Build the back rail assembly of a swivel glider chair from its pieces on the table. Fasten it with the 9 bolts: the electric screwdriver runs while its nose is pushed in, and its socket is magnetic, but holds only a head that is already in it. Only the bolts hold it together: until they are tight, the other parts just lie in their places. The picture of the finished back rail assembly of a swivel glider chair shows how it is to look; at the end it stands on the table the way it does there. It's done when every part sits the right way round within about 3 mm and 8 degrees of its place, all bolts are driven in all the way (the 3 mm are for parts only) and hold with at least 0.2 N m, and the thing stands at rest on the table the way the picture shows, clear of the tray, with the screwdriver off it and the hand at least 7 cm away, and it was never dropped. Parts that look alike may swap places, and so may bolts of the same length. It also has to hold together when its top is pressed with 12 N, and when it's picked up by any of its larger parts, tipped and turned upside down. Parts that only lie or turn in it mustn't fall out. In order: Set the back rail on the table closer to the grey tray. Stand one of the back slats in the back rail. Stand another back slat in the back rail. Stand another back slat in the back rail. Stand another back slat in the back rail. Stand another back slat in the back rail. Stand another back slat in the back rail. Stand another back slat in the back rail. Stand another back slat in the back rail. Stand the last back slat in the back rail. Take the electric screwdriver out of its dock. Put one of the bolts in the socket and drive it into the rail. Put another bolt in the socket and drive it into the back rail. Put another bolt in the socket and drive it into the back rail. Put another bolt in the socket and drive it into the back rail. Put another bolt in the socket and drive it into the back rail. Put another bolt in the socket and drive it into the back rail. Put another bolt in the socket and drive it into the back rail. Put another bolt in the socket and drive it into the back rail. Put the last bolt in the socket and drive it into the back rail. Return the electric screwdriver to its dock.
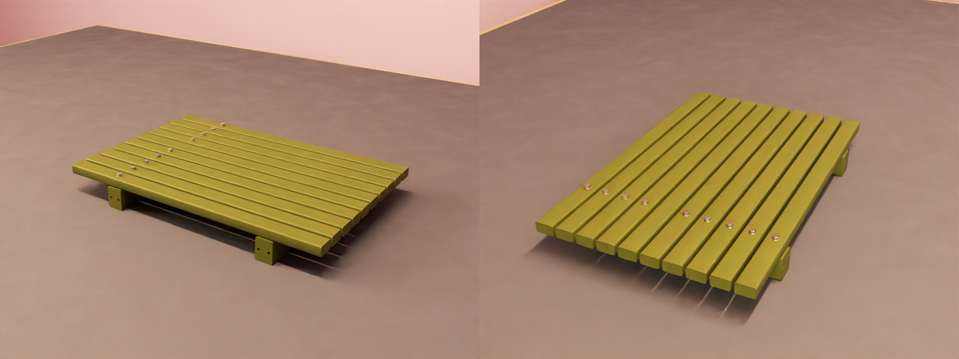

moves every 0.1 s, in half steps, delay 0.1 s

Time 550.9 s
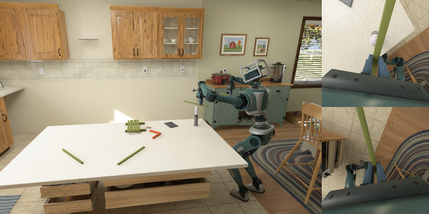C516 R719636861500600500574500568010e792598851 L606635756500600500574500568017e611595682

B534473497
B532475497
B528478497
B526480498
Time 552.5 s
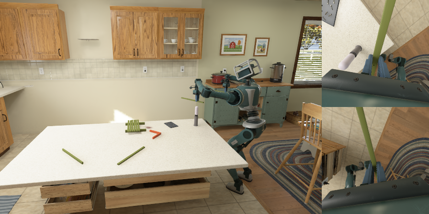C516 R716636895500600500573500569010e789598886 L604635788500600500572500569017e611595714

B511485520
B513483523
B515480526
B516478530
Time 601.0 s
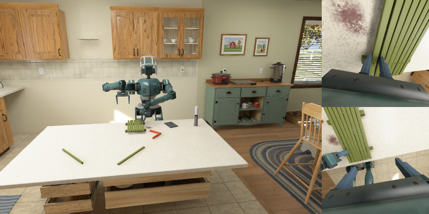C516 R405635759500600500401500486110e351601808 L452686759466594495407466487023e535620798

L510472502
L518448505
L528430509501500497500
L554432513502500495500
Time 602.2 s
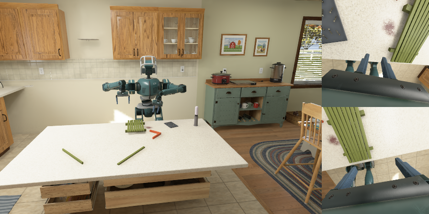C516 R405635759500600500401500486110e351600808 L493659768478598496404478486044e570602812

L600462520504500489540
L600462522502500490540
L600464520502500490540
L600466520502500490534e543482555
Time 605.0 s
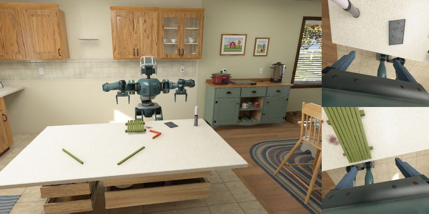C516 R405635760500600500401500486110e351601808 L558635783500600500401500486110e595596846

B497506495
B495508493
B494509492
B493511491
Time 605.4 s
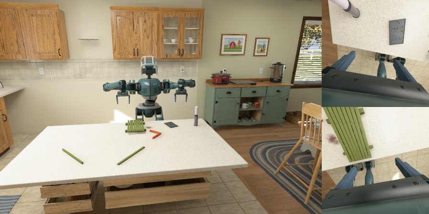C516 R405635763500600500401500487110e352601813 L558635783500600500401500488110e597596846

B493512489
B492514488
B491516486
B490517485
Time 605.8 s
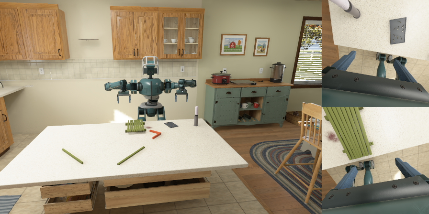C516 R406635768500600500400500491110e355601821 L560635784500600501400500491110e601596845

B489519483
B489520482
B488522481
B487523480
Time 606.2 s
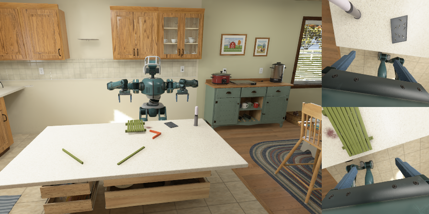C516 R408635777500600500400500496110e360601833 L563635785500600500400500496110e607596844

B486524479
B485526477
B484528476
B484529475
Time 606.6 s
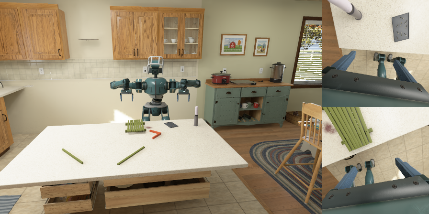C516 R411635789500600500400500502110e368601848 L566635787500600501400500503110e615596842

B484529474
B483531473
B482532472
B481533471
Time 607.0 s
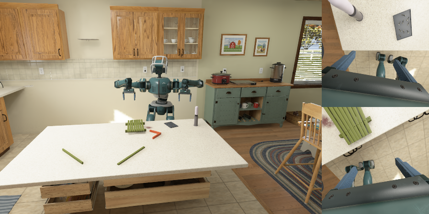C516 R416635802500600500400500510110e378601864 L571635788500600501401500511110e623596840

B480534470
B480536469
B480536468
R502500499 B479537467
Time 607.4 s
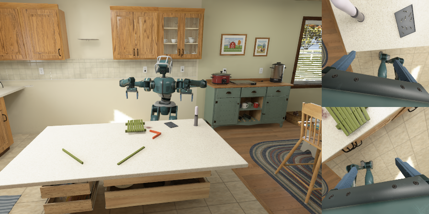C516 R423635817500600500402500519110e390601883 L576635789500600501402500520110e633596836

B479538467
B479539467
B478540466
B478540465
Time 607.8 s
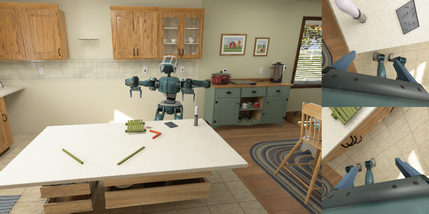C516 R433635832500600500404500529110e407601901 L581635789500600501404500529110e643596830

B478540464
B477541464
B477542464
B476543463
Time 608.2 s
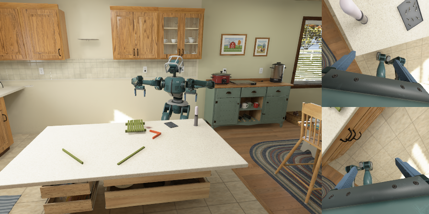C516 R444635848500600500408500538110e425601919 L587635789500600501408500539110e653596823

B477542463
B476543463
B476543463
B476543463
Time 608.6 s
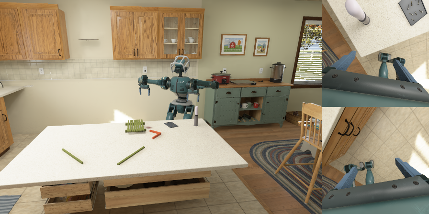C516 R458635863500600500413500548110e447601936 L594635789500600501413500549110e663596816

B477543462
B477543462
B477543463
B476543463
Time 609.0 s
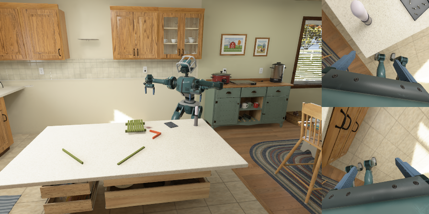C516 R473635876500600500418500558110e470601950 L600635787500600501419500558110e671596806

B476542463
B476542463
B477542463
B477541464
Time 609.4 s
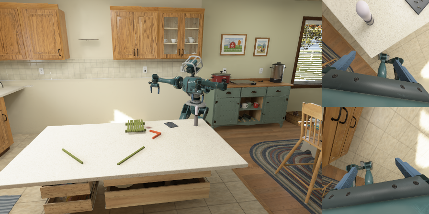C516 R489635887500600500425500566110e495601961 L606635786500600501426500567110e679596796

B478541464
B478540465
B478540466
B478539466
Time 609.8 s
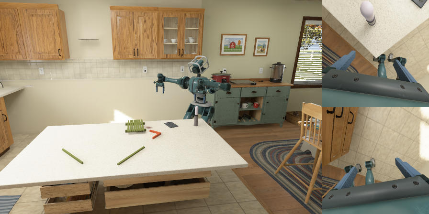C516 R506635896500600500433500574110e519601969 L611635783500600501433500574110e685596786

B479538467
B479538467
B479537468
B480535469
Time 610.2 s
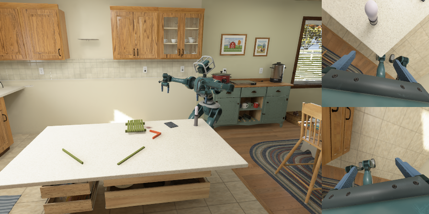C516 R523635903500600500440500580110e543601974 L616635780500600500441500581110e690596776

B481534470
B481534470
B482533471
B482532472
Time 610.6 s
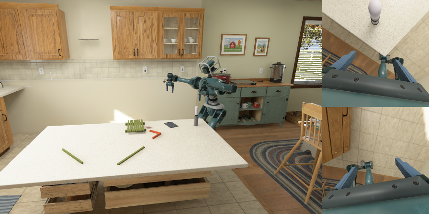C516 R538635908500600500448500585110e564601977 L620635777500600500448500586110e693596766

B483530474
B483529475
B484528476
B485526477
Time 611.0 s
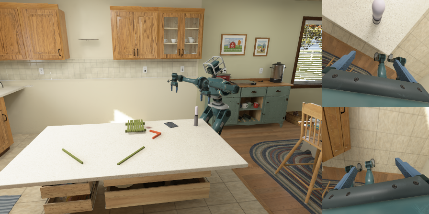C516 R552635911500600500454500589110e583601978 L624635774500600500455500589110e696596758

B486525478
B487524479
B487523480
B488521481
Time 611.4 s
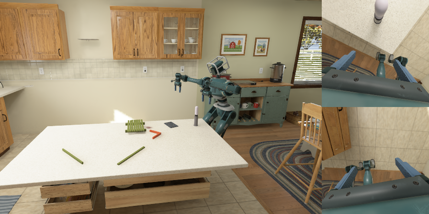C516 R565635913500600500461500592110e598601977 L626635771500600500462500592110e697596751

B489519483
B490517485
B491516486
B492515487
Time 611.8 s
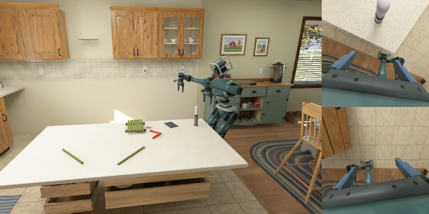C516 R572635914500600500465500594110e610601976 L628635769500600500466500594110e698596746

B492513489
B493511490
B494509491
B496508493
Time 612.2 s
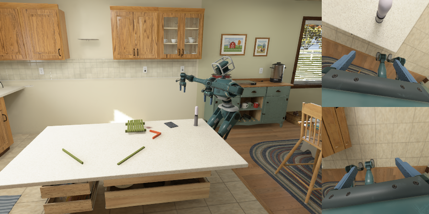C516 R579635914500600500468500595110e617601976 L629635768500600500469500595110e698596742

B496507495
B497505496
B498503497
hold
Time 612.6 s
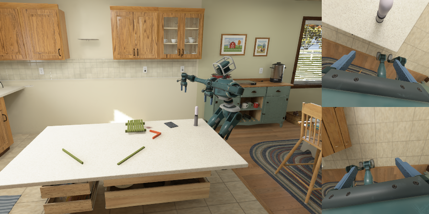C516 R581635914499600500469500595110e620601975 L630635767500600500470500595110e698596741

B500502503
B500507511
B500513521
B500519531
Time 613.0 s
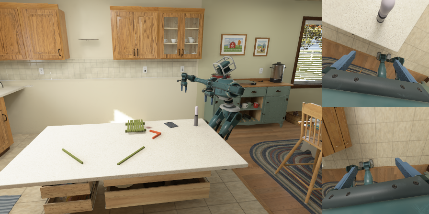C516 R581635910500600500468500595110e618601970 L632635764500600500468500595110e703596738

B500523540
B499528547
B499531553
B499534558
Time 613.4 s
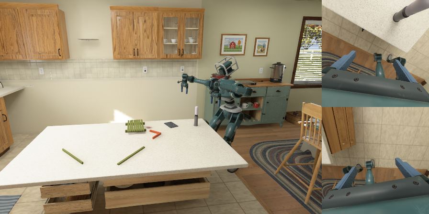C516 R582635880500600500454500589110e610601946 L653635743500600500455500589110e725596728

B499536562
B499537563
B499537562
B499536560
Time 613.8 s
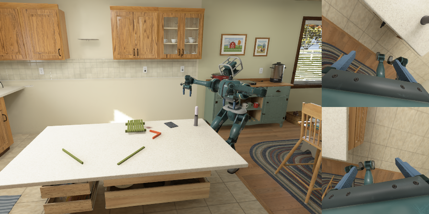C516 R587635846500600500441500580110e604601913 L680635723500600501441500581110e757596719

B499534558
B499531554
B499527546
B499523539
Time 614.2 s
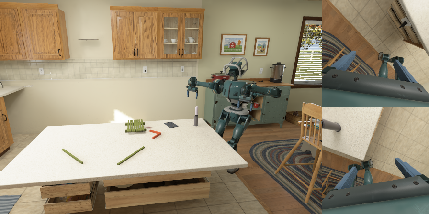C516 R599635814500600500428500570110e604601883 L711635707500600501429499570110e786596716

B500517530
B500512521
B500506511
B501503504
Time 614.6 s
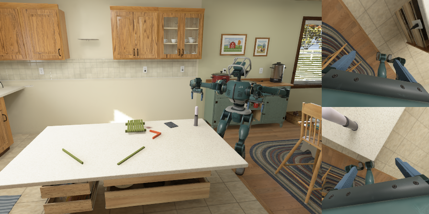C516 R606635799499600500423499563110e606601871 L726635701500600501423500564110e799596716

B503502501
B507505501
B511508502
B514512502
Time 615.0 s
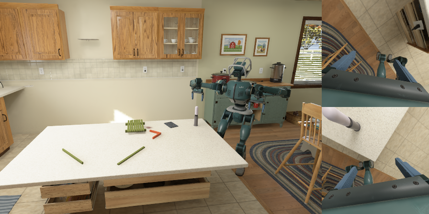C516 R606635795500600500422500563110e605601867 L727635698500600500423500564110e799596713

B517514503
B521517504
B524519505
B527522505
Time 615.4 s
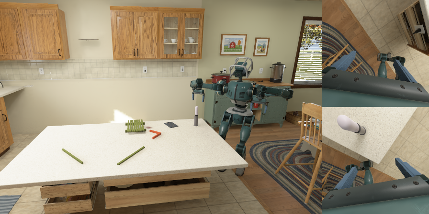C516 R607635784500600500422500562110e605601855 L728635689500600500422500563110e800596703

B530524505
B534527505
B536528506
B539530507
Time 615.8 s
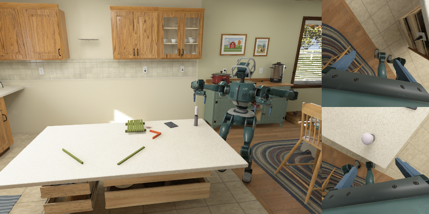C516 R607635766500600500421500561110e605601835 L730635672500600500421500562110e802596687

B541532507
B543535507
B544536508
B546537509
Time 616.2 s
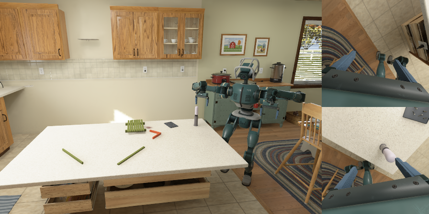C516 R609635740500600500420500559110e605601809 L734635649500600500420500560110e805596665

B548538509
B550539508
B550540508
B551541509
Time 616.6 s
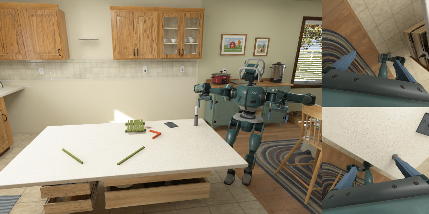C516 R611635711500600500418500557110e605601779 L738635623500600501418500558110e809596640

B551541509
B551541509
B552541509
B552541509
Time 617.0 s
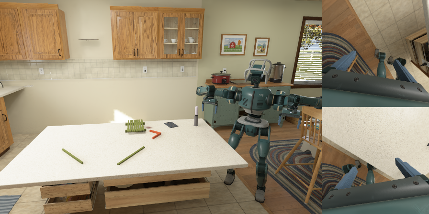C516 R614635679500600500417500555110e607601747 L744635595500600501417500556110e814596614

B551540509
B550540509
B549539509
B548539508
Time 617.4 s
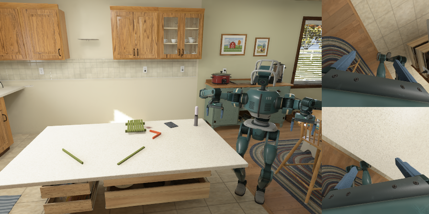C516 R618635649500600500415500553110e609601717 L750635568500600501415500553110e820596589

B546537508
B544535508
B543534508
B541533507
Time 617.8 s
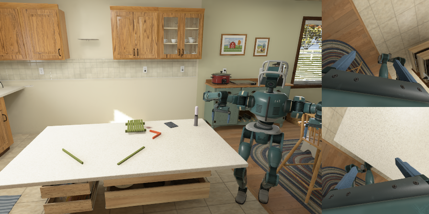C516 R623635621500600500414500551110e611601689 L756635544500600501414500551110e826596567

B538530506
B535528506
B533526506
B531524505
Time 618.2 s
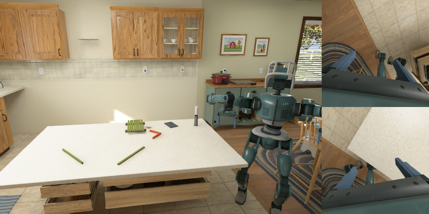C516 R627635596500600500413500549110e614601667 L762635521500600501413500550110e830596549

B528522505
B524519504
B520516504
B517513503
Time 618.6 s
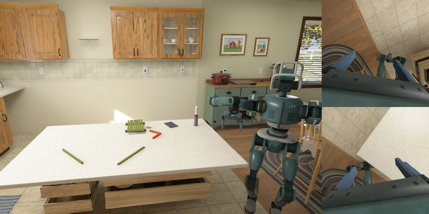C516 R630635583500600500412500548110e616601652 L766635509500600501413500549110e834596536

B514511502
B510508501
B507506501
hold
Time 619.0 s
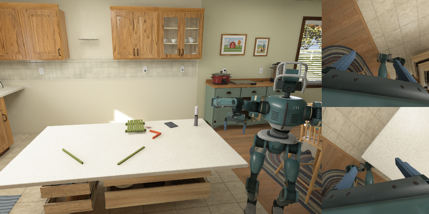C516 R631635575500600500412500547110e617601646 L768635503500600501412500548110e835596531

B501501499
B502502496
B504506492
B507509487
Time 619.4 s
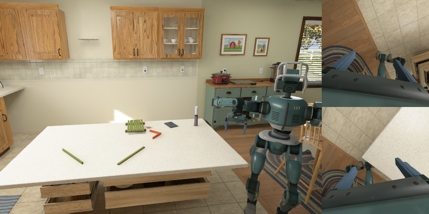C516 R631635575500600500413500548110e618601646 L767635501500600500413500549110e835596529

B509511483
B510513479
B512515476
B514518472
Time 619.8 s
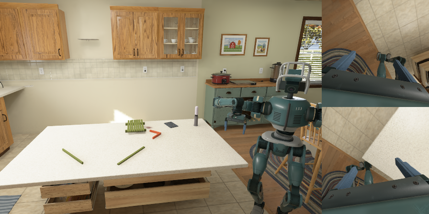C516 R631635576500600500415500553110e621601648 L763635495500600500415500553110e831596517

B516520469
B518522465
B520524462
B521526458
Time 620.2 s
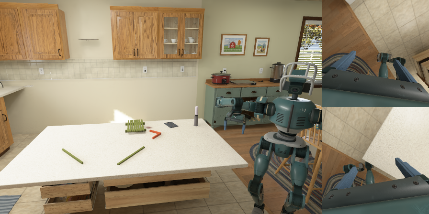C516 R630635577500600500420500561110e628601649 L754635484500600500421500561110e823596499

B522527455
B524529452
B526531451
B527532448
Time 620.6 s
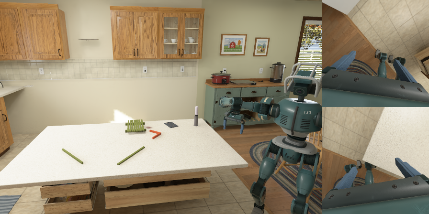C516 R629635580500600500431500572110e637601652 L737635469500600500431500573110e810596475

B528533446
B529535443
B530536442
B531537440
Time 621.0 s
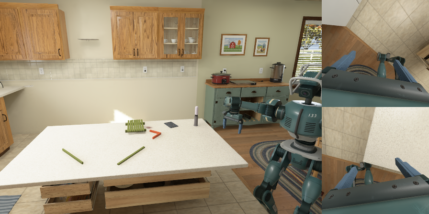C516 R628635583499600500444500583110e648601652 L716635455500600501444500583110e789596450

B532537439
B533538437
B533539436
B533539436
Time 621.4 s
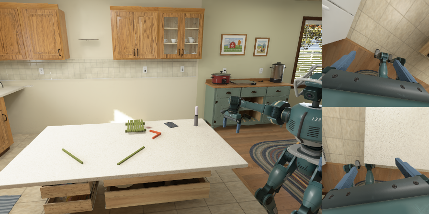C516 R628635585499600500458500591110e660601651 L694635446500600500458500591110e762596426

B533539436
B534539436
B534540436
B533540436
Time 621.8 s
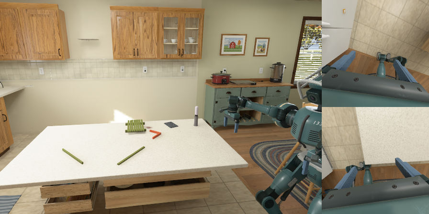C516 R628635589500600500478500598110e672601647 L664635439501600500479500598110e729596406

B533539437
B532537438
B532537439
B531537440
